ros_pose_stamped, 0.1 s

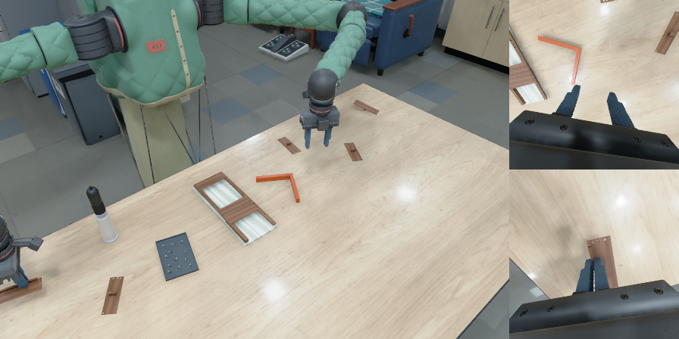R 573 -719 825, 0 1 -100, 97 -24 0, 4. L 753 170 949, 0 -1 -100, 49 87 -1, 51. Base. Camera 1422 -590 1693, -61 46 -65, 62 78 -2
right_pose: {position: {x: 0.5734, y: -0.7188, z: 0.8250}, orientation: {x: -0.788, y: -0.616, z: -0.002, w: 0.004}}
right_gripper: {position: 0.0045}
left_pose: {position: {x: 0.7528, y: 0.1699, z: 0.9488}, orientation: {x: 0.256, y: 0.967, z: -0.004, w: 0.001}}
left_gripper: {position: 0.0505}
base: {forward: 0.0000, left: 0.0000, turn_left: 0.000}

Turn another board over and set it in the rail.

right_pose: {position: {x: 0.5751, y: -0.7155, z: 0.8758}, orientation: {x: -0.823, y: -0.566, z: -0.023, w: 0.036}}
right_gripper: {position: 0.0000}
left_pose: {position: {x: 0.7489, y: 0.1431, z: 0.9656}, orientation: {x: 0.218, y: 0.976, z: -0.028, w: 0.007}}
